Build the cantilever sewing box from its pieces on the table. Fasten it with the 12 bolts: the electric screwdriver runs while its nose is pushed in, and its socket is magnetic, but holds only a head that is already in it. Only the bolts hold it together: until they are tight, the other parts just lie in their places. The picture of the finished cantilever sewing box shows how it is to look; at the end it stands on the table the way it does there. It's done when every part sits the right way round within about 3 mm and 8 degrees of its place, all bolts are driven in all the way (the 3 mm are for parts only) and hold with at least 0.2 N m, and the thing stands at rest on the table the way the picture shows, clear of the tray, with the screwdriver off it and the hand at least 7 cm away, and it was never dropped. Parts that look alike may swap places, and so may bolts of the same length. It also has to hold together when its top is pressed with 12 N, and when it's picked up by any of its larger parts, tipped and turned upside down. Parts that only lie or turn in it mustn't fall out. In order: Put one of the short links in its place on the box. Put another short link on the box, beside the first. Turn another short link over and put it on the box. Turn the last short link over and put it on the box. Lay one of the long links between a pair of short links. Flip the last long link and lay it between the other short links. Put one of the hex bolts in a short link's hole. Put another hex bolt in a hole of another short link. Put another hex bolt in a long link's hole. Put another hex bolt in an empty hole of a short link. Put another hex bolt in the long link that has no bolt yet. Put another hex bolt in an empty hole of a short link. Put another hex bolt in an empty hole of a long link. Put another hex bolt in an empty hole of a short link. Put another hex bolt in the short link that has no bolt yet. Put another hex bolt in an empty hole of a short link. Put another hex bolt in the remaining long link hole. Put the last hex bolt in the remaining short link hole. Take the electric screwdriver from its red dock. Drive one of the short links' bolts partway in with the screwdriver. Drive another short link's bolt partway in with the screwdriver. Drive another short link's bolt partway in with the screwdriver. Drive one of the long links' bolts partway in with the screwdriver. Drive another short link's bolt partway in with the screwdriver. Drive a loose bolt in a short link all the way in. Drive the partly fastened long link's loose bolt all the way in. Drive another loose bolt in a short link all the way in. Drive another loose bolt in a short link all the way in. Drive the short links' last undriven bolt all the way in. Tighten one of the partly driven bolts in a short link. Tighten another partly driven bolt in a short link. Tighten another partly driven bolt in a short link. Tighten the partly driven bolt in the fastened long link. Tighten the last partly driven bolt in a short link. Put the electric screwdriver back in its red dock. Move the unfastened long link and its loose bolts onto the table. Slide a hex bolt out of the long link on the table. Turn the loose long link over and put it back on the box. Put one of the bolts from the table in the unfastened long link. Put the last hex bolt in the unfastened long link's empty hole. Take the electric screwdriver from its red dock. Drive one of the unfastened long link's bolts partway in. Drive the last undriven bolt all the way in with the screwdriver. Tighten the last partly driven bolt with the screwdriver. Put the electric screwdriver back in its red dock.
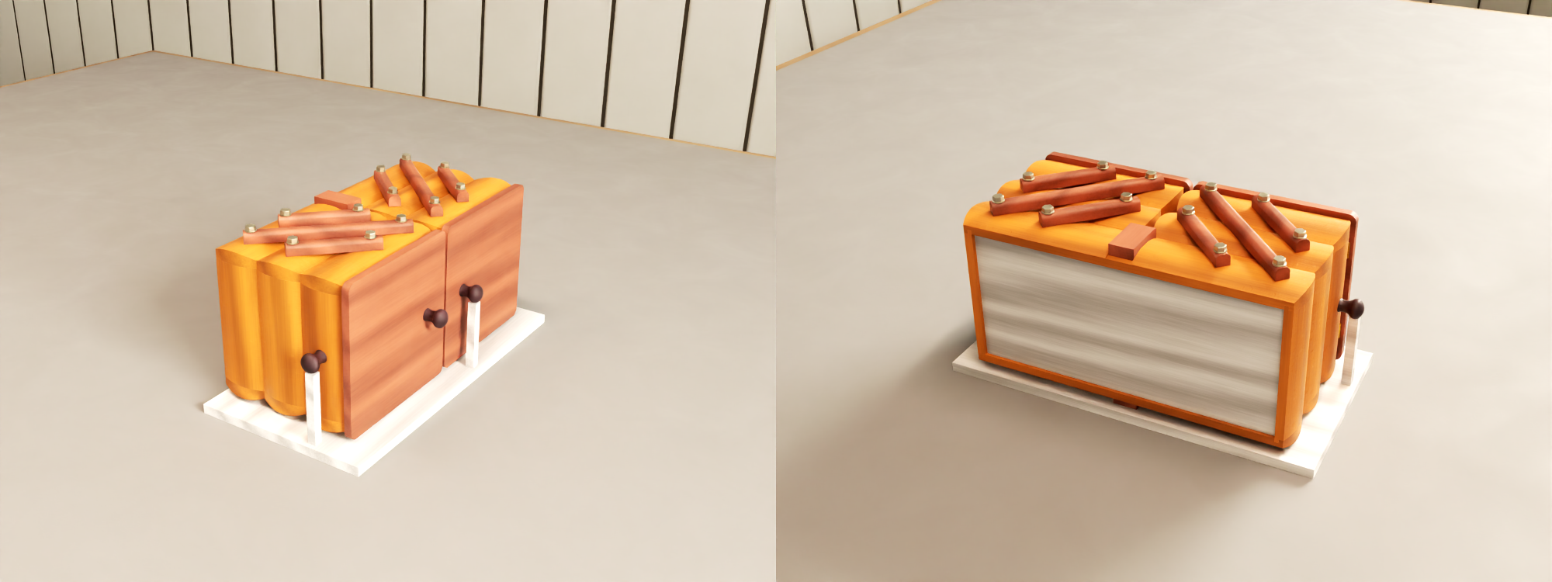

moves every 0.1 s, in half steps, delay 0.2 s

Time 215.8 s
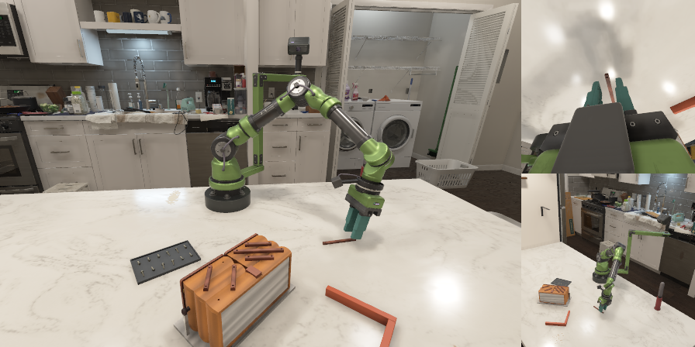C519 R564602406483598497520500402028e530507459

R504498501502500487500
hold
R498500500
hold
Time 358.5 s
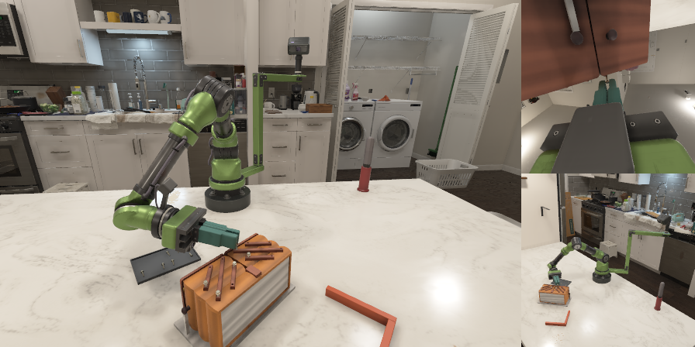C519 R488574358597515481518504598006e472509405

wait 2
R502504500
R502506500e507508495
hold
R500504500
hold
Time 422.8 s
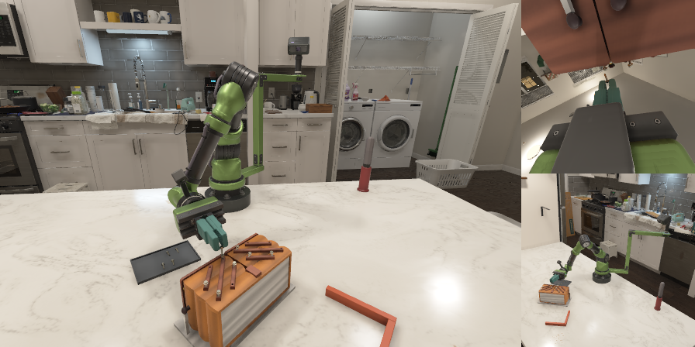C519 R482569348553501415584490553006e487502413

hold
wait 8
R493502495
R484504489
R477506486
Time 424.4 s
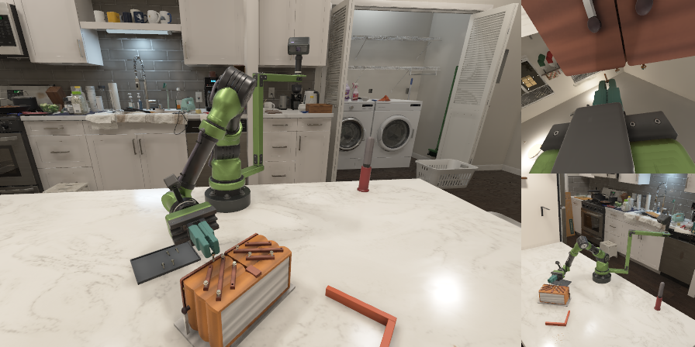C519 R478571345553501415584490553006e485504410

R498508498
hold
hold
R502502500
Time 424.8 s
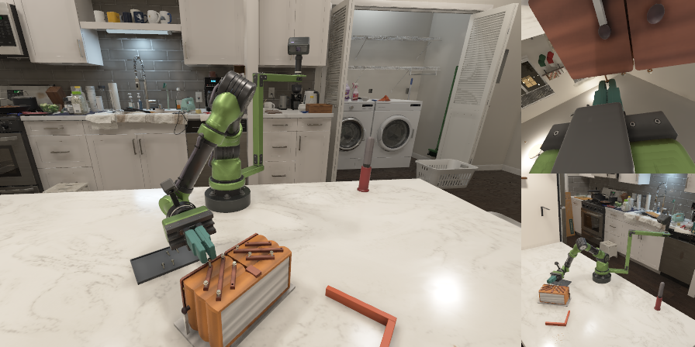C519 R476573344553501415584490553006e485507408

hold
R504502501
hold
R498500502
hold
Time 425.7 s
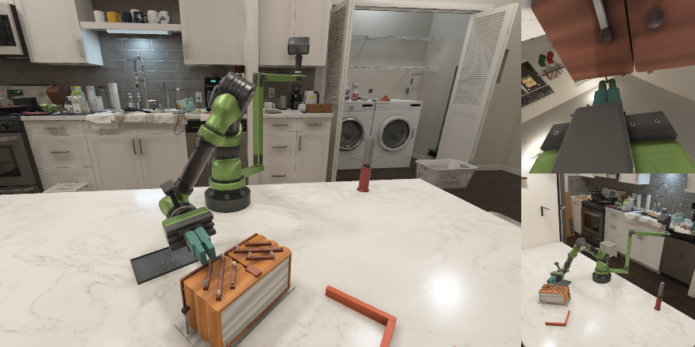C519 R476573344553501415584490553006e485507408

R504500501
R503500504
hold
R498502500
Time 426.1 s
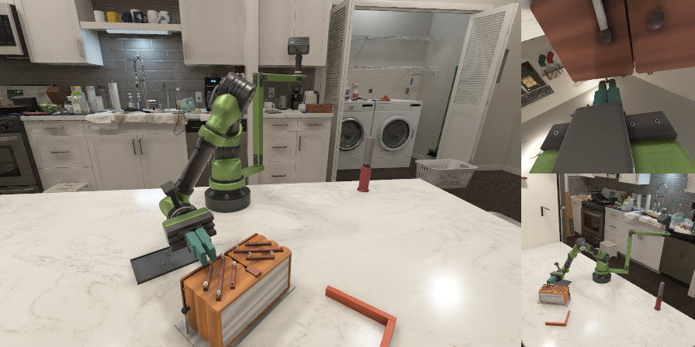C519 R477574344553501415584490553006e485507408

hold
hold
hold
hold
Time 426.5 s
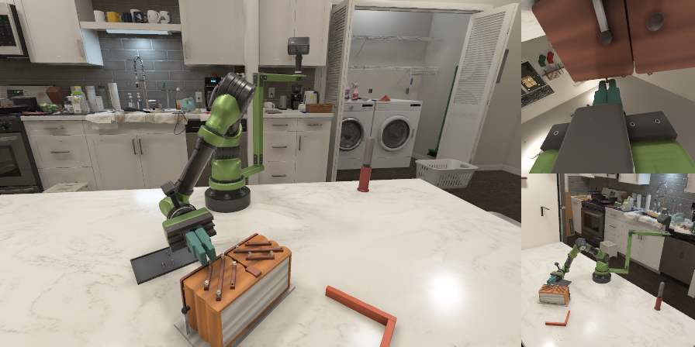C519 R477574344553501415584490553006e485507408

hold
hold
hold
hold
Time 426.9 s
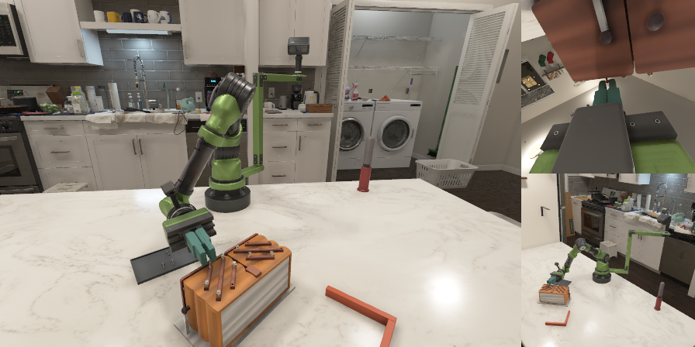C519 R477574344553501415584490553006e485507408

hold
hold
hold
hold
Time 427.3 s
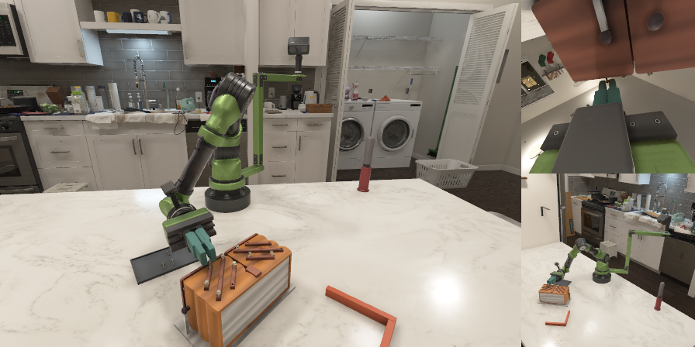C519 R477574344553501415584490553006e485507408

hold
hold
hold
hold
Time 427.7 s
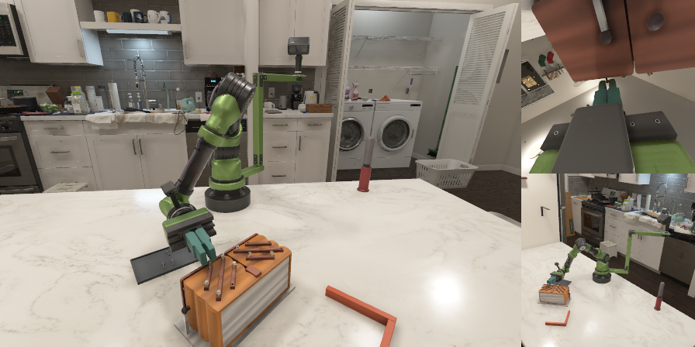C519 R477574344553501415584490553006e485507408

R500502500
R498504500
R500504500
R500504500
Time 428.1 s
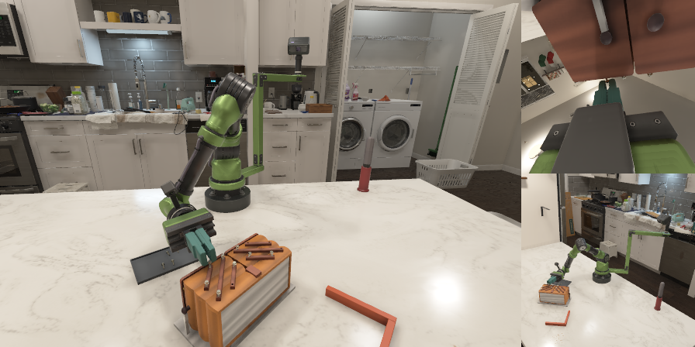C519 R477574344553501415584490553006e485507408

R500504500
hold
R500502498
hold
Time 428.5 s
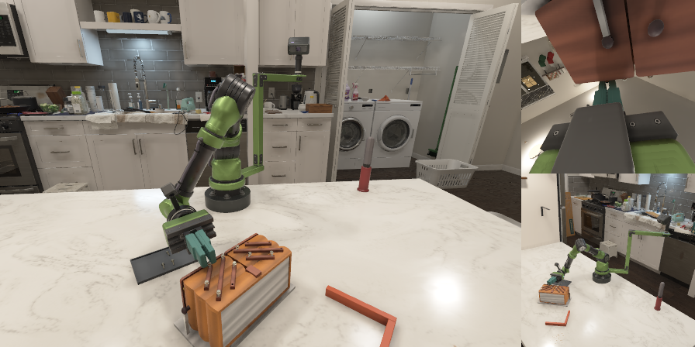C519 R477575344553501415584490553006e485508407

hold
hold
R502502500
hold
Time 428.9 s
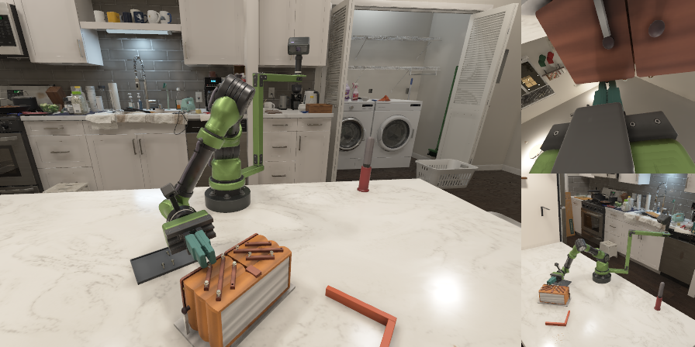C519 R476575344553501415584490553006e485508407

R500502502
hold
R498502498
hold
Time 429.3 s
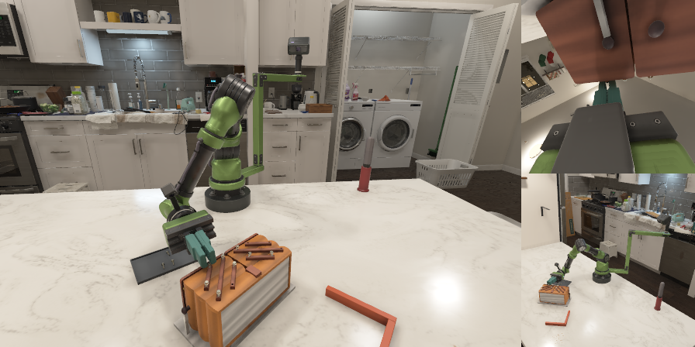C519 R476575344553500415584490553006e485509407

hold
R500502498
hold
hold
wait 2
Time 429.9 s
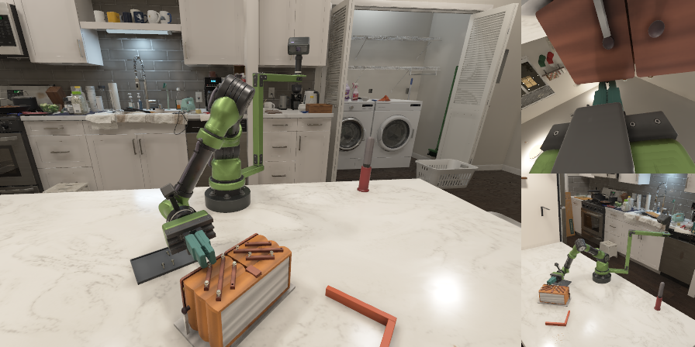C519 R476575344553501415584490553006e484509407

hold
hold
hold
hold
hold
hold
hold
hold
hold
hold
hold
hold
R500502500
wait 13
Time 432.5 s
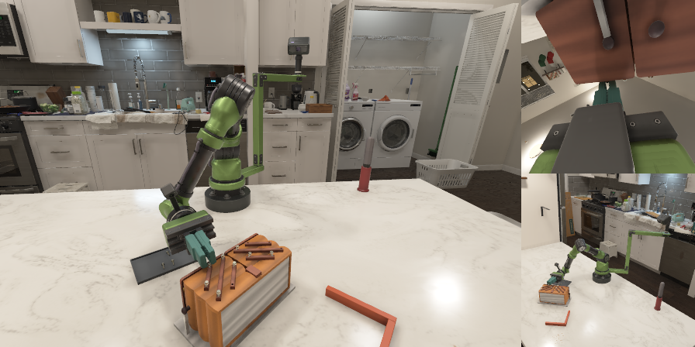C519 R476575344553500415584490553006e485509407

hold
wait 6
R500502500500500500514
R500502500500500500505
hold
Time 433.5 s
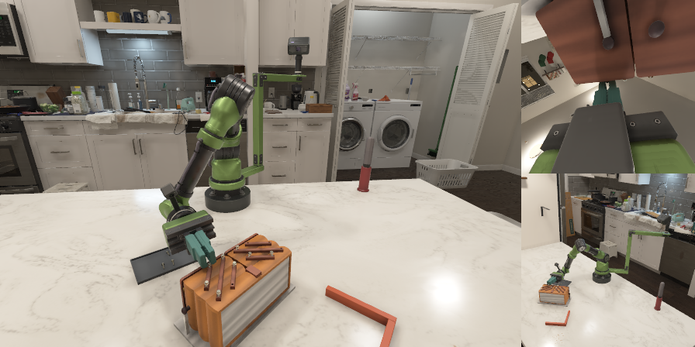C519 R476575344553500415584490553006e484509407

hold
hold
hold
R500496498
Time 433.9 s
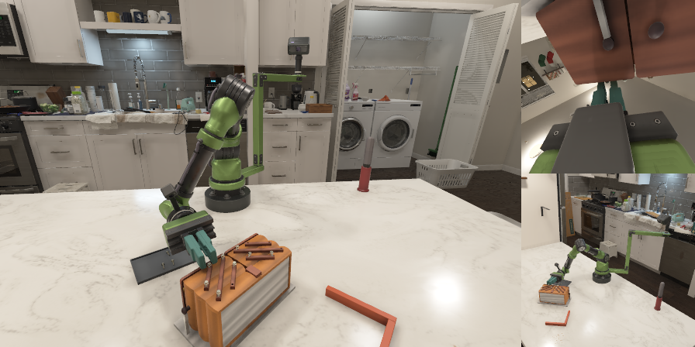C519 R476575344553500415584490553011e484509407

R500486500
R500476500502498502500
R498476502505486505500
R497480505510472508509
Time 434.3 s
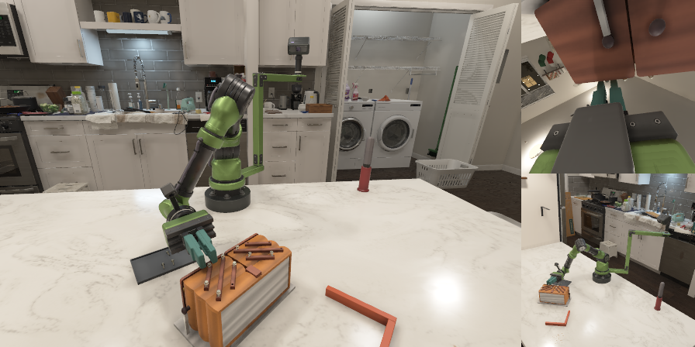C519 R476574344553501415584490553011e485508407

R494482509514460512500
R488484514515452517500
R483490517514448522500
R482494522514446522500
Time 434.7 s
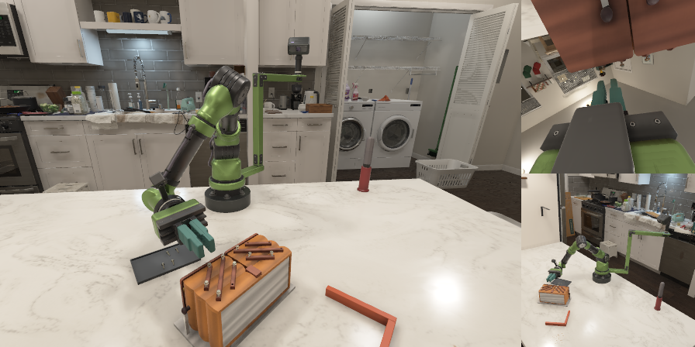C519 R476569346571512431570491571011e478503410

R482498524512446522500
R482500526511446524500
R483502528507446527500
R481504528505448526500
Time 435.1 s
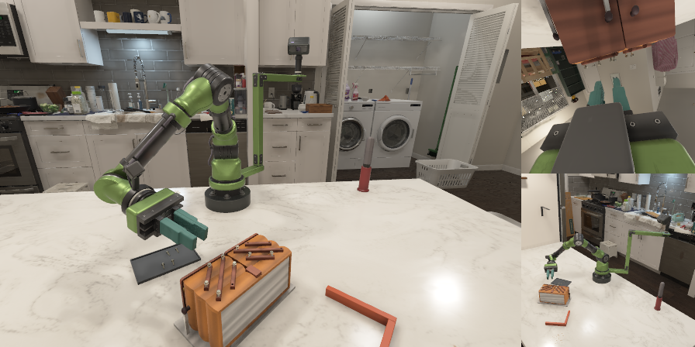C519 R472568349587529461543492590020e470503409

R479506528503448526500
R479506528501446526500
R480508526497446525500
R478510526495446525500
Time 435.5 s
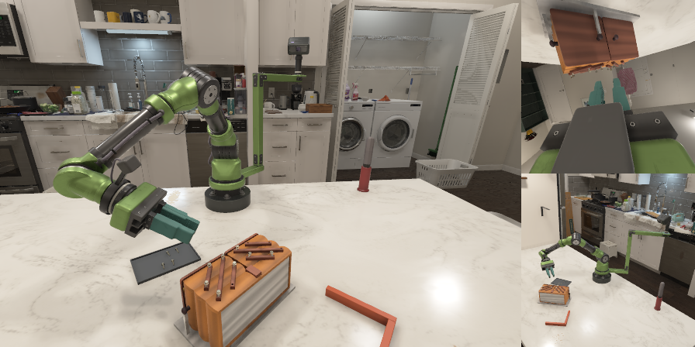C519 R468568355588547498506493600020e463504408

R477510529493448526500
R477512529490448524500
R477514529486446523500
R477514529484446521500e525488505
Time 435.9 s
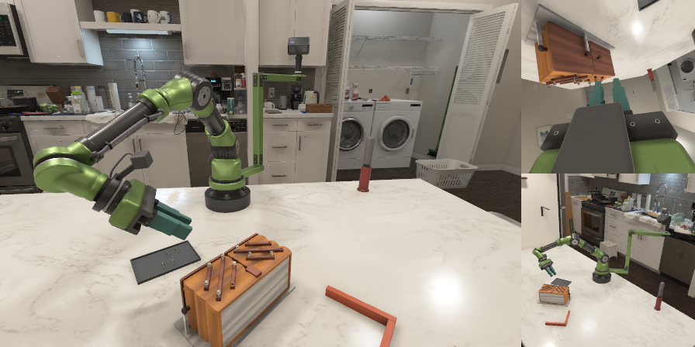C519 R463570361571564529467495594020e459506408

R477516531483448519500
R477520531481448520500
R477522529479446518500
R477522529478446514500
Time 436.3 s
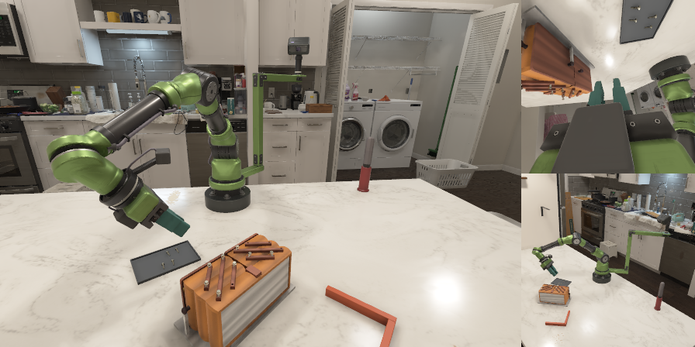C519 R458574368545578544433496574020e464503409

R477522529478448512500
R479524528476448511500
R478528526475448507500
R480532524474448505500
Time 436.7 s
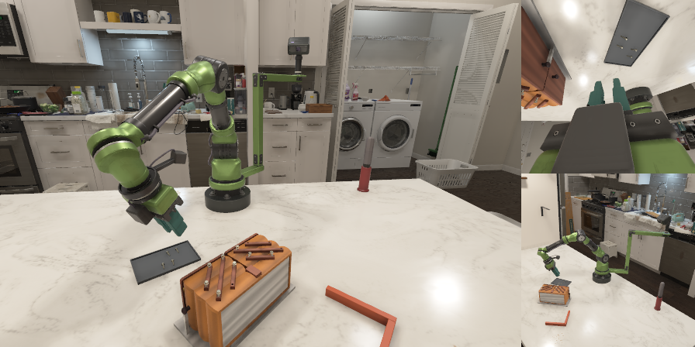C519 R453579374517589542409497542020e469496416

R482536524474446503500
R484538523473446499500
R484542521473448495500
R483548517475450495500
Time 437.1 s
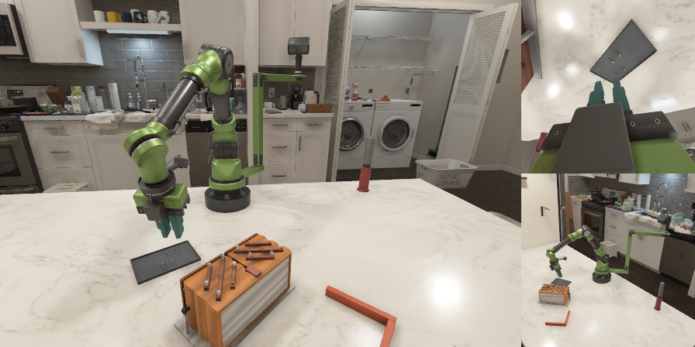C519 R448587381498597525400499498020e471487428

R484552513477454494500
R490550510480460493500
R495540507487472494500
R496530503493484495500e494506489
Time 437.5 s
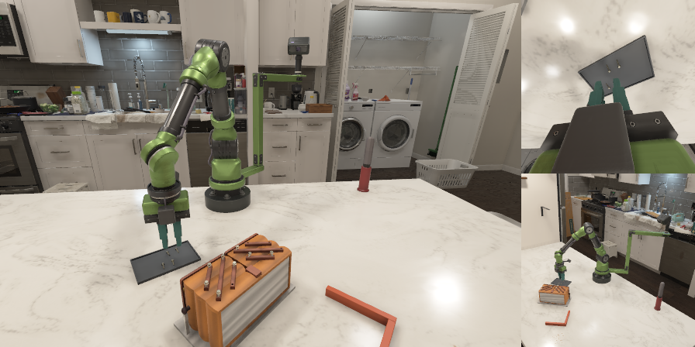C519 R445598384497600505407500463020e466485432

R498522500496492499500
R500514500
R500506500500500500500
hold
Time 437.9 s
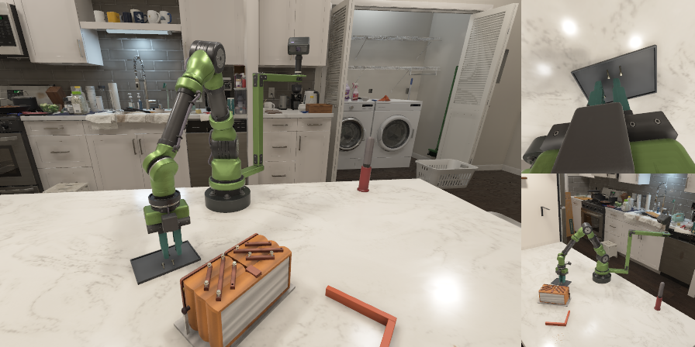C519 R444603385500600500412500453020e465486430

R500500500
hold
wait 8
R498502498500500500494
R495506497
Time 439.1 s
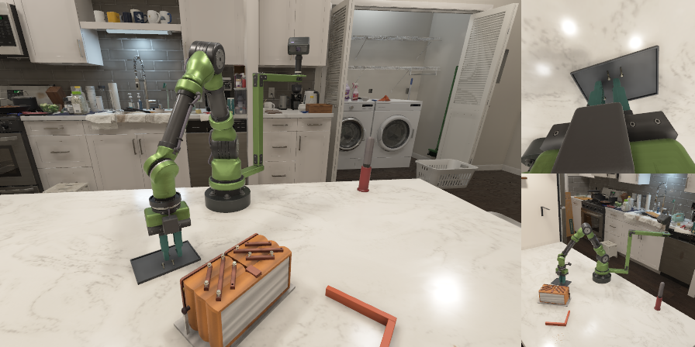C519 R444604385500600500412500453020e465486429

R495508497e506506489
R498510498500500500504
R500510500
R500506500
